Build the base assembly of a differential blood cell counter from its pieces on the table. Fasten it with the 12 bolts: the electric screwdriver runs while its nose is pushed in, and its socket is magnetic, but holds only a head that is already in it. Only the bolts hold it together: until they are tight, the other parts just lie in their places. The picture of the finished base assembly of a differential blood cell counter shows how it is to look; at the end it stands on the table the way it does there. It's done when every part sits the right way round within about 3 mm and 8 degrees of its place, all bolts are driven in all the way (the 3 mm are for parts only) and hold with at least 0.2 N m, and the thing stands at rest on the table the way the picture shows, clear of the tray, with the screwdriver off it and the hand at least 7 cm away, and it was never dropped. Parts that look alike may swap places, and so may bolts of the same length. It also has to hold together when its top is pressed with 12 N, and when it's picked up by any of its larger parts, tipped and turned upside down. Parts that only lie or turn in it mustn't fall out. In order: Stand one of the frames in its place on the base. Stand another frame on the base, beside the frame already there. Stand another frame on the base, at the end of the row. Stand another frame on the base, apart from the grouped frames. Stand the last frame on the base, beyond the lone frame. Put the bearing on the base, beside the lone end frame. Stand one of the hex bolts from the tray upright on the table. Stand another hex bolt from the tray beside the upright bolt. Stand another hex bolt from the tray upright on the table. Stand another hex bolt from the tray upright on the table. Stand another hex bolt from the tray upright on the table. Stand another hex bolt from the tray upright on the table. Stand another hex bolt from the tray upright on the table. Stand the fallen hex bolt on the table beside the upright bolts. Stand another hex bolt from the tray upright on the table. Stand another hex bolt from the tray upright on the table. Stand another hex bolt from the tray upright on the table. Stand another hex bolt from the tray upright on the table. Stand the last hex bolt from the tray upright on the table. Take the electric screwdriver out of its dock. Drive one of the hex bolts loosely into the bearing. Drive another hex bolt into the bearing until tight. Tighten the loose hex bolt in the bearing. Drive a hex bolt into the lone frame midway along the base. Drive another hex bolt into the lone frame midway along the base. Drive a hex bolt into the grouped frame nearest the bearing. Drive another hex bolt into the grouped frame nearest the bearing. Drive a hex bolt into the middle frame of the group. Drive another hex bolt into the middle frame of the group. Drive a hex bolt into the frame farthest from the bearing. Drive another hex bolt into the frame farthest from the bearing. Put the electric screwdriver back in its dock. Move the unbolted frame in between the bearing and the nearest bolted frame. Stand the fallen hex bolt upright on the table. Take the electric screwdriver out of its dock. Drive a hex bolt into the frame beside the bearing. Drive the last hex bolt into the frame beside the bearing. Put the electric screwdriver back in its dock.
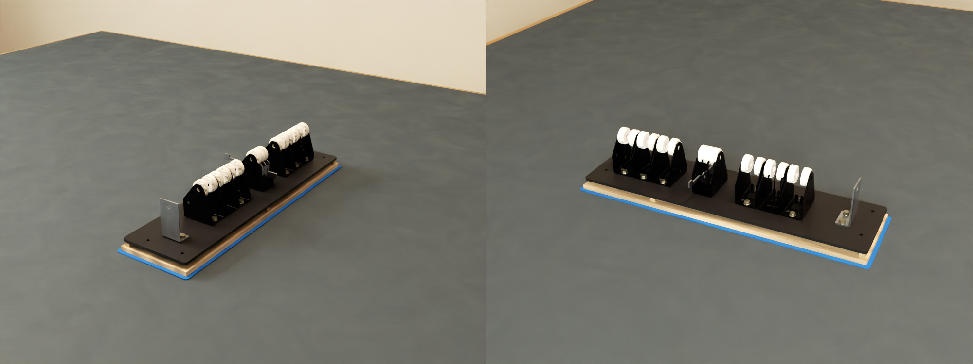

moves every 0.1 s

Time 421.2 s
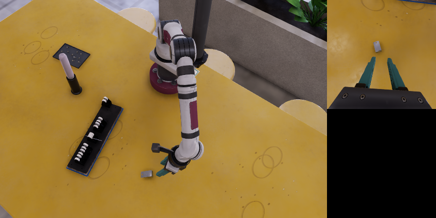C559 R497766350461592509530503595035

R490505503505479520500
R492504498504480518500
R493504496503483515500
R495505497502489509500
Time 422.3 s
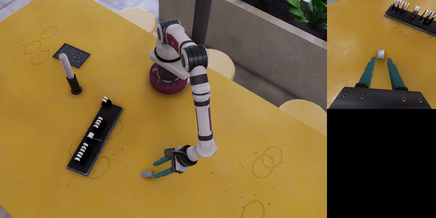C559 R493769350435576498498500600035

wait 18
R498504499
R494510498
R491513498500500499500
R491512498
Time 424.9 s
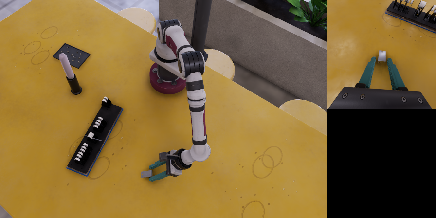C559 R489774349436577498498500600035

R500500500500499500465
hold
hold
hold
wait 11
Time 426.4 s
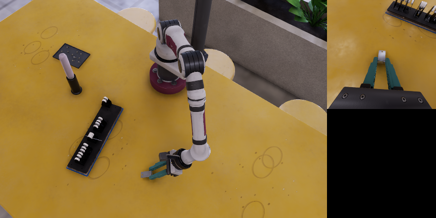C559 R489774349436577498497500600022

R500498500500501500507
R500492500
R500484500498502500500
R499480501494508501500
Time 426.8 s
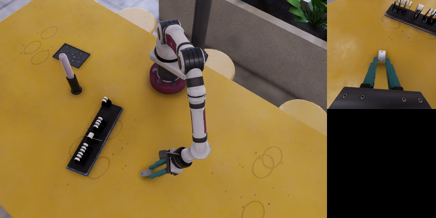C559 R489770349436577498499502600023

R498480501489514502500
R497482501485518503500
R498484500483520504500
R498485500482522504500
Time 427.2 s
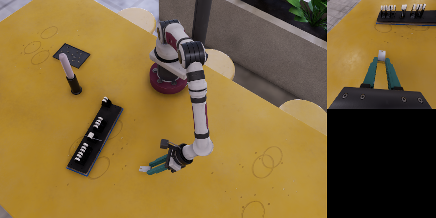C559 R488763349432574498524524594023

R498486500481522504500
R498487500480521504500
R498488500480521504500
R498490500479520504500
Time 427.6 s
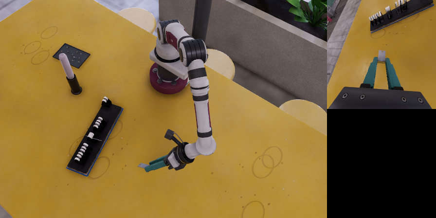C559 R487758349428570499548550572023

R498492500479520504500
R499493500479520504500
R499493500479520504500
R499494501479519504500
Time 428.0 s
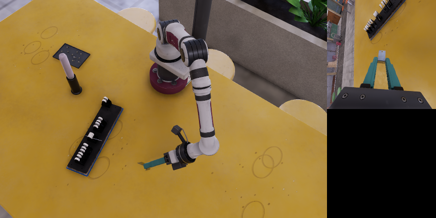C559 R487755349424565499560571538023

R498495501478518504500
R499496500478518504500
R499497500478518504500
R499499500477518503500
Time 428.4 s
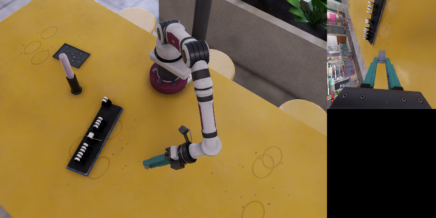C559 R486753349420560499560580498023

R498500500477517503500
R498501500477516504500
R499502500476516504500
R499504500476516504500
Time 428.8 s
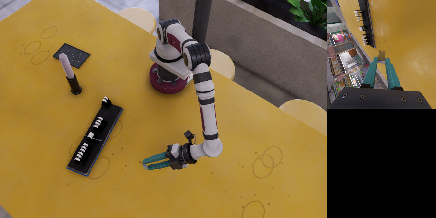C559 R486753349417556498551575457023

R500505499476516503500
R500507500476516503500
R500508500475515503500
R500509500475514503500
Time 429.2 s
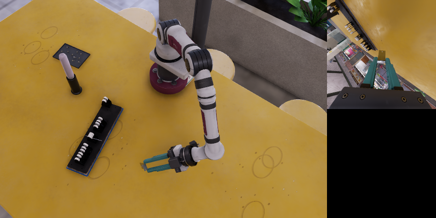C559 R485756349414551499534556425023

R500510500475514503500
R500511500475514503500
R501511499474514503500
R501512499474513503500
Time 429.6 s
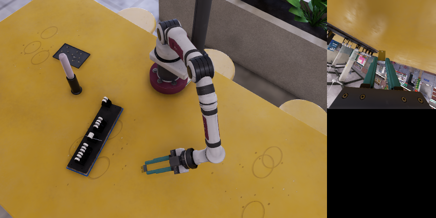C559 R486761349411546499515526405023

R500513500475512503500
R499513500480509502500
R499513500486506501500
R500513500493503496500
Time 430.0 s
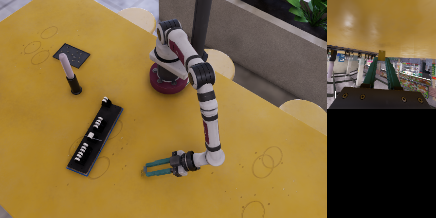C559 R485766349410543498503501400023

R502512500498501491500
R504511500501501482500
R506511499501501476500
R508512500501500471500
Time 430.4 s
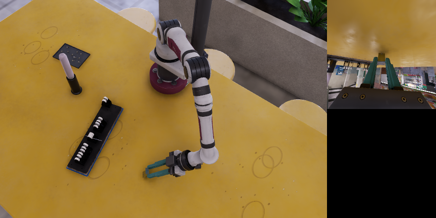C559 R487771349424565499502500400023

R508512501501500470500
R506511501501500469500
R504510501501501470500
R503509500501500472500
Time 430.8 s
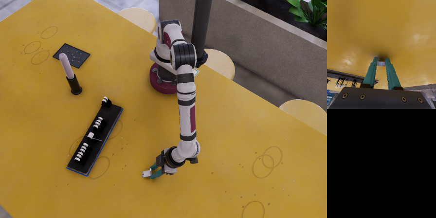C559 R490775349456590500502501400023

R502507499501500474500
R502505499501500477500
R501503499500500479500
R500502499500500485500
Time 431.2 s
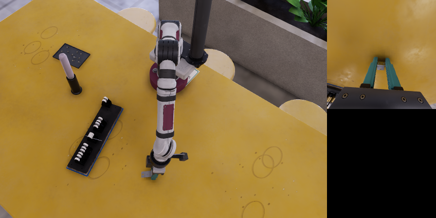C559 R491777349486599501502501400023

R500501499500500490500
hold
hold
hold
hold
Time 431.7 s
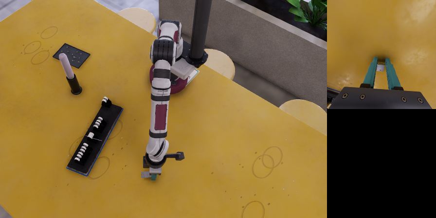C559 R491777349492600501503501400023

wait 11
R500501500500500500515
R500501500500500500512
hold
hold
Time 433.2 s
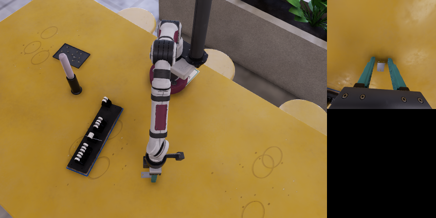C559 R491777349492600501503501400038

R500499500
R501493500
R501485501500500499500
R506479507501501497500
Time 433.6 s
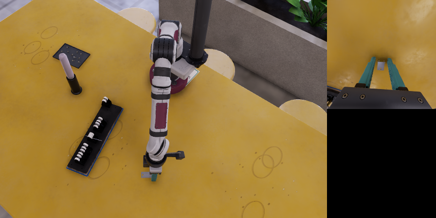C559 R491774349492600501502501400035

R514477514504503493500
R525479523507505488500
R535482530509507482500
R543482532509509478500
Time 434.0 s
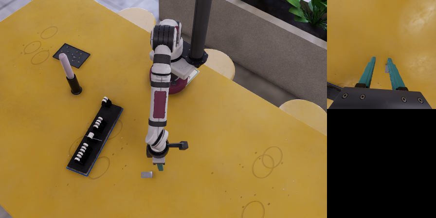C559 R500766357508599508497508400035

R547479529509511476479
R547475525508512476500
R546472522506513475500
R544471516504515474500
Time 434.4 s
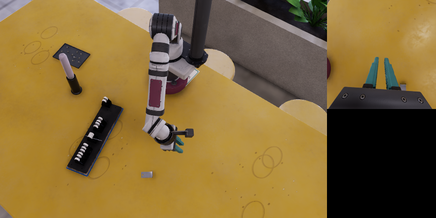C559 R519756368540591513485520403014

R542470508502516474500
R538470499500518475500
R533471492498520477500
R524476485496521480500
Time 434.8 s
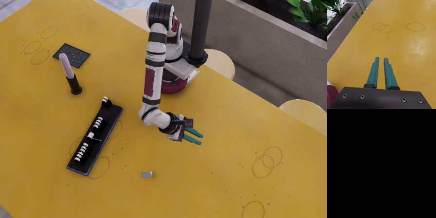C559 R535744369569572499470528409014

R515481480495523482500
R505488477494524485500
R498494475494524489500
R489500475493524493500
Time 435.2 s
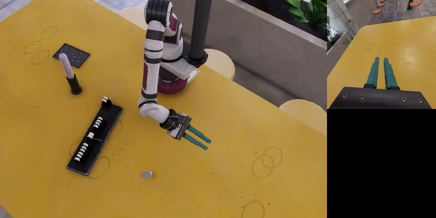C559 R538739360578556470448529420014

R482505476494525495500
R475511478494525498500
R471516481495525501500
R465521486496525503500
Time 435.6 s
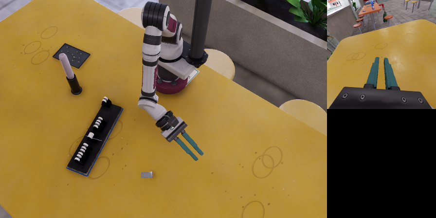C559 R529742350564549441425526439014

R460525490497525505500
R456530496498524508500
R454534501499524510500
R453535506501523511500
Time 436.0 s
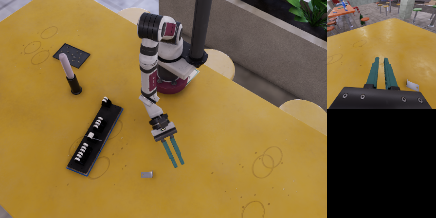C559 R512753348537550422407516467014

R452534510502521511500
R457533512503519511500
R464531512504516510500
R475523507503511507500
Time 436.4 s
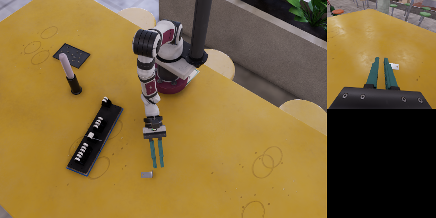C559 R495766352509556417400504492014

R487514502502506504500
R495507499
hold
hold
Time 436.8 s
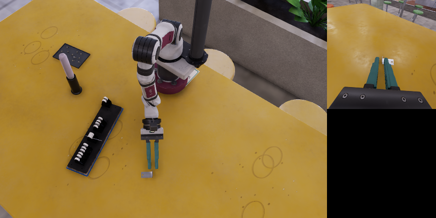C559 R491770352502557418400500497014

hold
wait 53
R499503498500501500500
R498508495
R498512493500501500500
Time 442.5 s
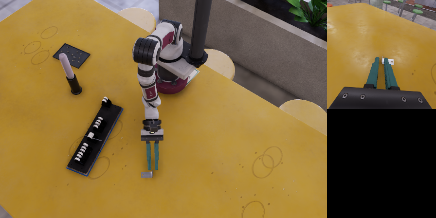C559 R491772351502557418400500498014

R499511491
R500507492
hold
hold
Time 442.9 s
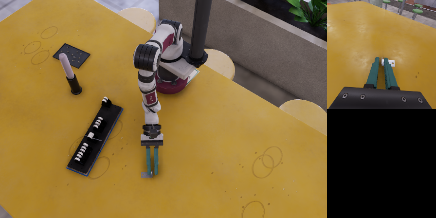C559 R491775348501557418400500499014

R499500500
R499500500500500500486
R500500500
hold
hold
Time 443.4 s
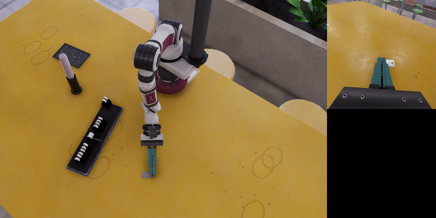C559 R491775348501557418400500499001

hold
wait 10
R500494499
R501486497499498501500
R505483493498492505500
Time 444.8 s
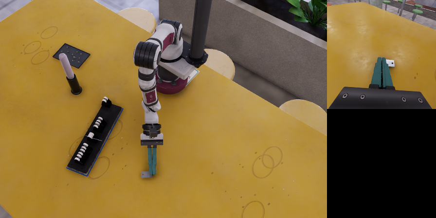C559 R491772348502557418400500498001

R511486490498486509500
R516490488496480512500
R519492486495477514500
R519494486494475516500
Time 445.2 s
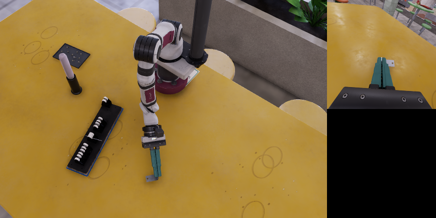C559 R496767343513554417405483474001

R518494486493475516500
R517495489493476516500
R516495490492476517500
R515496492492476517500
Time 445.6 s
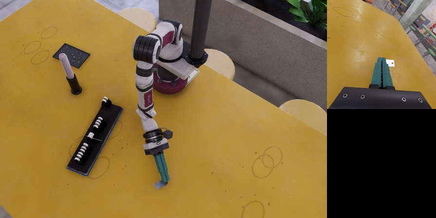C559 R504765338529551419426458447001

R514496494491477517500
R513497495491477517500
R512498496491477517500
R510498497491478517500
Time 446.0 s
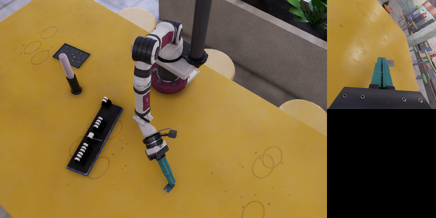C559 R509764335542550424459436435001

R509498498490478517500
R508499498489478517500
R507500498489478518500
R506500499489479518500
